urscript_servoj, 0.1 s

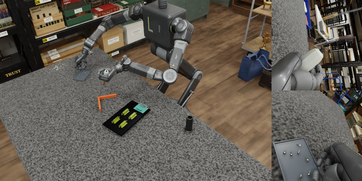R joints 44 59 -56 93 37 -60 59, 525 -380 35, -2 3 -100, 94 -33 -2, 2, tips 17 35 107, 18 59 108, 6 44 74, -10 40 66, -22 39 60. L joints 43 19 -58 97 143 62 14, 621 52 259, 82 -50 28, -57 -72 39, 0, tips 35 -65 102, 20 -40 65, 5 -38 65, -10 -34 61, -22 -33 58. Torso joints 293. Base. Camera 1222 1295 1155, -46 -64 -61, -78 62 -5
servoj([0.7668, 1.0227, -0.9748, 1.6312, 0.6454, -1.0409, 1.0225]) # right
rq_move(250) # right
set_thumb([0.017, 0.035, 0.107]) # right
set_index([0.018, 0.059, 0.108]) # right
set_middle([0.006, 0.044, 0.074]) # right
set_ring([-0.010, 0.040, 0.066]) # right
set_little([-0.022, 0.039, 0.060]) # right
servoj([0.7471, 0.3394, -1.0063, 1.6996, 2.4879, 1.0800, 0.2394]) # left
rq_move(255) # left
set_thumb([0.035, -0.065, 0.102]) # left
set_index([0.020, -0.040, 0.065]) # left
set_middle([0.005, -0.038, 0.065]) # left
set_ring([-0.010, -0.034, 0.061]) # left
set_little([-0.022, -0.033, 0.058]) # left
set_torso([0.293])
set_base([0.000, 0.000, 0.0000])

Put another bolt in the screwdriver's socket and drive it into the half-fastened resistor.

servoj([0.7744, 1.0595, -0.9847, 1.5878, 0.8018, -0.8962, 0.7831]) # right
rq_move(249) # right
set_thumb([0.018, 0.034, 0.107]) # right
set_ring([-0.010, 0.040, 0.065]) # right
set_little([-0.021, 0.040, 0.059]) # right
servoj([0.7489, 0.3396, -1.0057, 1.7018, 2.4960, 1.0832, 0.2324]) # left
set_thumb([0.034, -0.065, 0.102]) # left
set_index([0.021, -0.047, 0.058]) # left
set_middle([0.005, -0.047, 0.059]) # left
set_ring([-0.011, -0.042, 0.055]) # left
set_little([-0.022, -0.040, 0.049]) # left
set_base([0.000, 0.000, 0.0001])
